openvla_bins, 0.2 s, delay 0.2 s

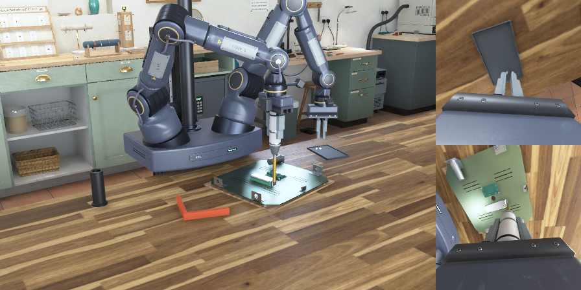R 174 -36 1464, 3 95 31, 53 25 -81, 35. L 402 -37 1884, 0 97 25, -100 0 1, 10. Base. Camera 614, -2 -95 -31

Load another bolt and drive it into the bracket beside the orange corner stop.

128 128 128 128 128 128 0 127 134 131 129 127 127 23 128 128 128
